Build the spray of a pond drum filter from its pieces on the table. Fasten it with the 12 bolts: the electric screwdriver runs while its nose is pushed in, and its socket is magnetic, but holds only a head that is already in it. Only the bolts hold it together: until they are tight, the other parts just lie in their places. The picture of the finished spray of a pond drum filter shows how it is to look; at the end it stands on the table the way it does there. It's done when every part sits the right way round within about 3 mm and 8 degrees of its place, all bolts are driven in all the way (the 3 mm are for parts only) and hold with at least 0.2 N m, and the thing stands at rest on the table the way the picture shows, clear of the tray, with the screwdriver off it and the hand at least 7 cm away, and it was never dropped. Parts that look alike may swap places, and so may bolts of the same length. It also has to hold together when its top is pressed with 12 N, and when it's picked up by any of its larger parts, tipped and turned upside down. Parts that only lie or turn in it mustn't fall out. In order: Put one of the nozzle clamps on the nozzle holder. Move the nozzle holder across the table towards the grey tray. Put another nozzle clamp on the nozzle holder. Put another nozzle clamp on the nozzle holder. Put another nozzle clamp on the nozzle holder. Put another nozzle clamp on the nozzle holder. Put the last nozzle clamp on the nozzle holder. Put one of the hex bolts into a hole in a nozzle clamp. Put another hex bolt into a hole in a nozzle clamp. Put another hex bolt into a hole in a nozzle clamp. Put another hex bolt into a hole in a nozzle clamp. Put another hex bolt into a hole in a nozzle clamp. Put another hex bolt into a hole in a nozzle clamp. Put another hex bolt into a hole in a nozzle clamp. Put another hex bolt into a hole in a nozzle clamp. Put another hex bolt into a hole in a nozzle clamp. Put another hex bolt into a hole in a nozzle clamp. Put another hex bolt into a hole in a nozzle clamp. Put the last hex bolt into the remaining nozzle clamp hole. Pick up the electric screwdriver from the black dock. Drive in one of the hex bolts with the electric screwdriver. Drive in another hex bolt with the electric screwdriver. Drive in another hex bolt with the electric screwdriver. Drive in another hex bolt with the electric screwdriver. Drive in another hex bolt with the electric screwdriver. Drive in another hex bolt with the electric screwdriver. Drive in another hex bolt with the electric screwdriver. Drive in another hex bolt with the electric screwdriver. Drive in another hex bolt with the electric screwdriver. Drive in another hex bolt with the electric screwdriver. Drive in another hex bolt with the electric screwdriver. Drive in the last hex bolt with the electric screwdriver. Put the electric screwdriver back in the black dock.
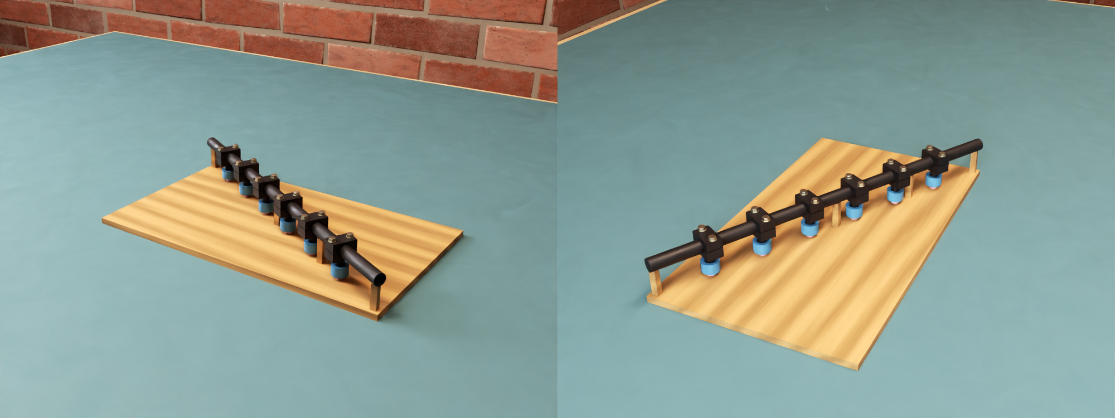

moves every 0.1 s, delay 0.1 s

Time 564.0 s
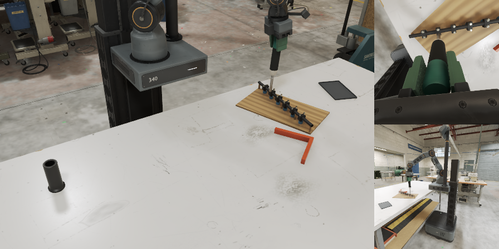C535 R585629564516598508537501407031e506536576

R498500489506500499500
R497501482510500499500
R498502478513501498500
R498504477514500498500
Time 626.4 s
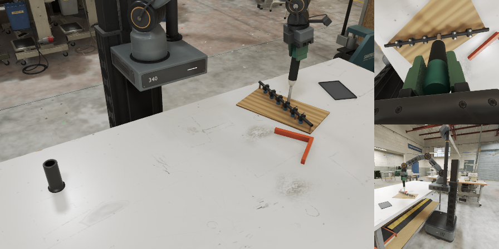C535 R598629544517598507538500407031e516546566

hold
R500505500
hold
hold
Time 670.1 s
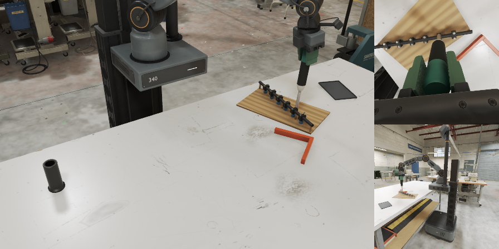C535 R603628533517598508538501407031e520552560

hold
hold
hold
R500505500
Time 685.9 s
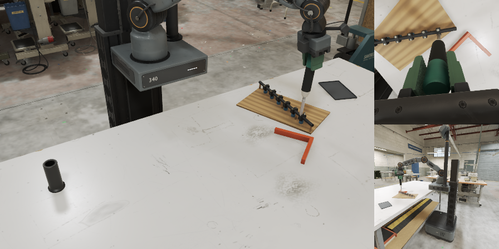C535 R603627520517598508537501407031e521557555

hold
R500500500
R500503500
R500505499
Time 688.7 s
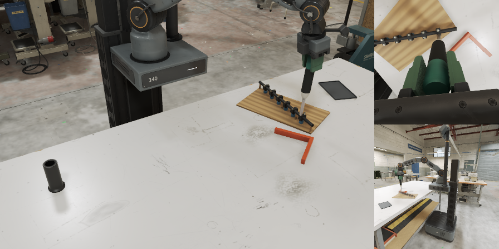C535 R603628520517598508537501407031e522558554

hold
hold
R500505499
hold
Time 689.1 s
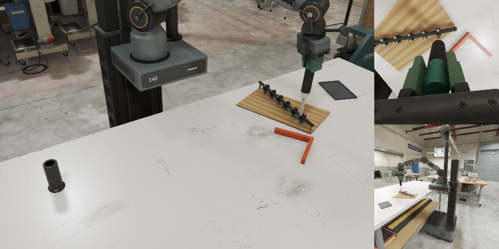C535 R603628520517598508537501407031e522558555

hold
R500505500
hold
hold
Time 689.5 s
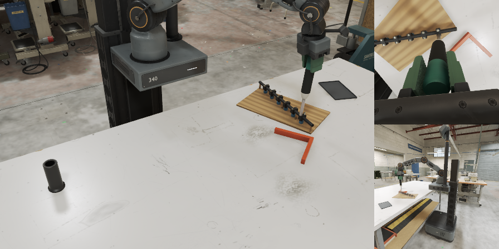C535 R603628520517598508537501407031e522558554

R500505500
hold
hold
R500505500
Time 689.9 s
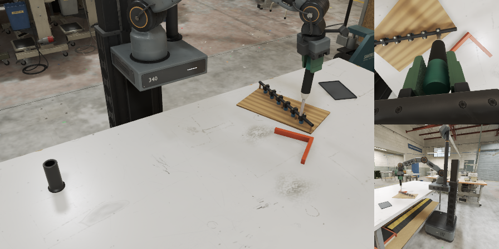C535 R603628520518598508537501407031e522558554

hold
hold
hold
R500505499
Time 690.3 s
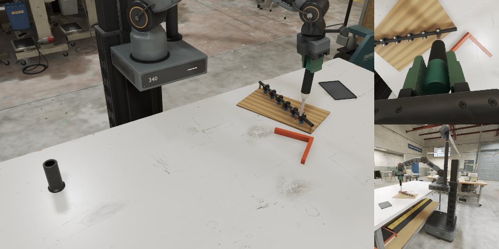C535 R603629520518598508537501407031e522558554

hold
R500505500
R500505500
hold
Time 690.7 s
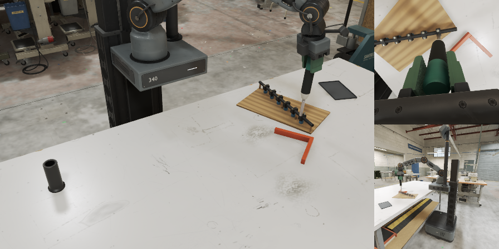C535 R603629520518598508537501407031e522558554

hold
R500506500
hold
hold
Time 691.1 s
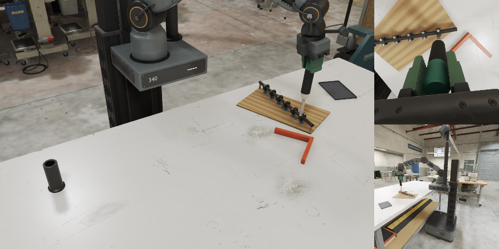C535 R603629520517598508538501408031e522558554

hold
hold
hold
hold
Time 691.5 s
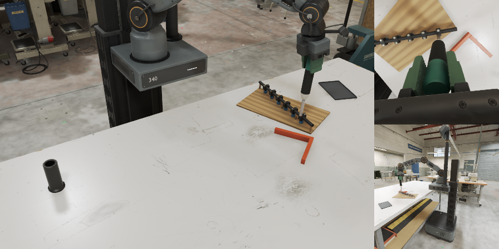C535 R603629520518598508537501407031e522558554

hold
hold
hold
hold
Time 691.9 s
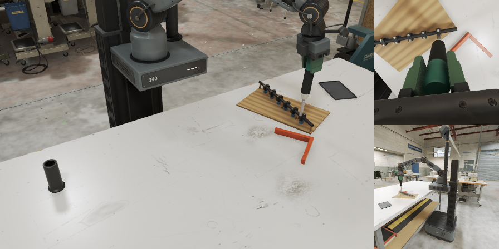C535 R603629520518598508537501407031e522558554

hold
hold
hold
hold
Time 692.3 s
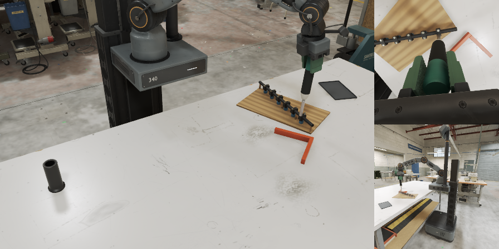C535 R603629520518598508537501407031e522558554

hold
R500504500
R500502500
R499501499
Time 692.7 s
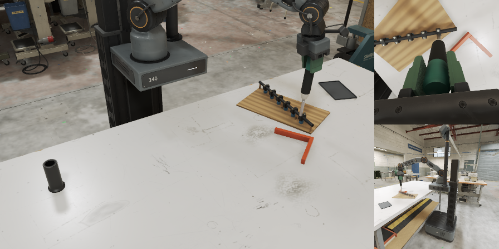C535 R603629520518598508537500407031e522558554

R498500498501500499500
R495501493503500497500
R491502488507500494500
R487504483510500491500
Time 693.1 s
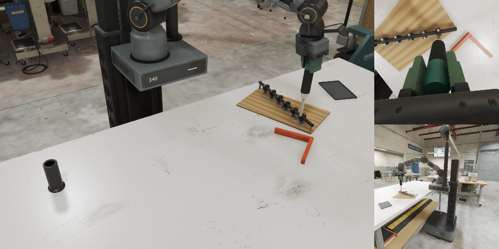C535 R601628519521597512538503407031e521557554

R486505481511500491500
R487506481511501491500
R487507482510501491500
R488506484508500492500
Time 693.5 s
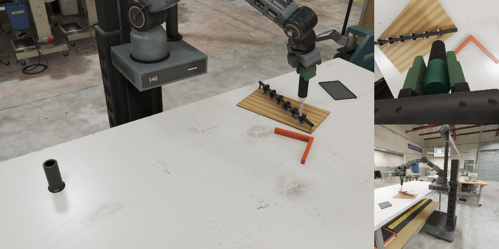C535 R595629510534590529538515409031e516557546

R492504488506500494500
R496500493503500497500
R498495498
R502491503498501500500
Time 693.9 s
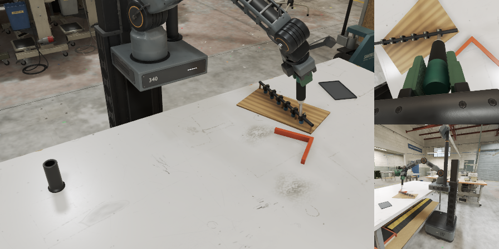C535 R592631506540584537540520411031e513559541

R506489508496501502500
R514489513492500505500
R522489520488500509500
R526490525486500512500
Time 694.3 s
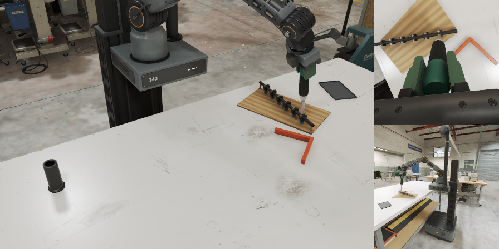C535 R597627510535590528538514409031e514556545

R525491526486500511500
R519494521489500508500
R512496513492500505500
R506498507496500503500
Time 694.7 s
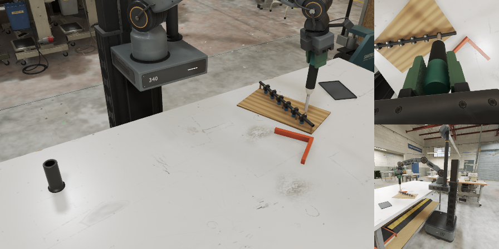C535 R606624521520597510537502407031e522558554

R502499504
hold
R499498500500500500500
hold
hold
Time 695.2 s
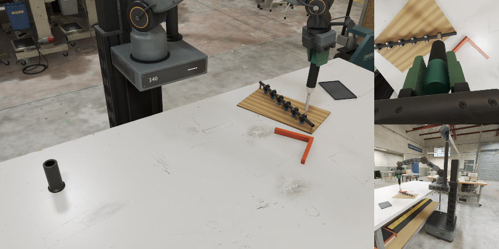C535 R607624522518598507537500407031e523559555

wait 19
R500499500
R501501500
R501502500
R501503500
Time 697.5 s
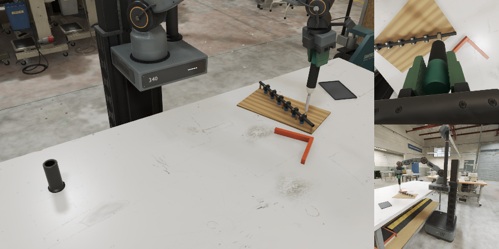C535 R607624522518598508537500407031e523559555

R501502500
R500502500
R500503500
R499503500
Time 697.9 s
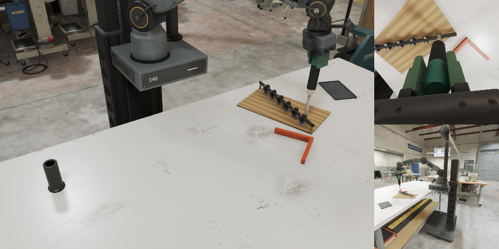C535 R608626522518598507537500407031e524560555

R499502500
R500503500
R500504500
hold
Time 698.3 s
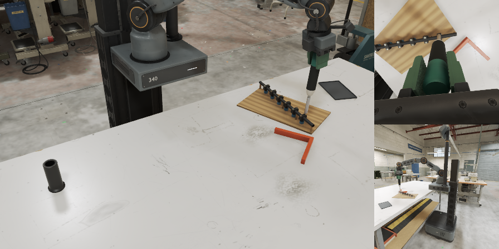C535 R608626522518598507537500407031e524560555

R500499500
hold
hold
hold
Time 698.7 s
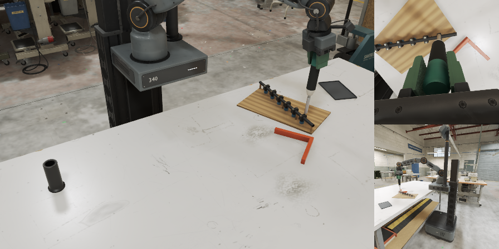C535 R608626522518598507537500407031e524560555

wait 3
R500501500
R500502500
R500503500
R500504500
hold
R500504500
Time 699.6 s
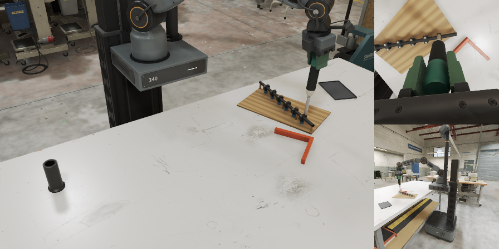C535 R607626522518598507537500407031e524560555

hold
hold
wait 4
R501503500
R501504500
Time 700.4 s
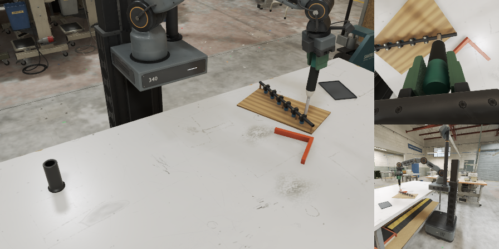C535 R607627522518598507537500407031e524560555

hold
hold
R500504500
hold
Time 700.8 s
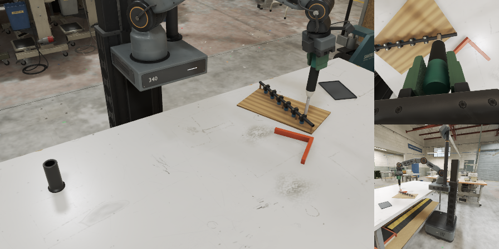C535 R607627522518598507537500407031e524561555

R501504500
hold
hold
R500505499
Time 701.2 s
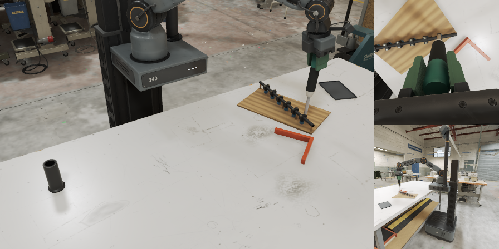C535 R607627522518598507537500407031e524561555

hold
hold
hold
hold
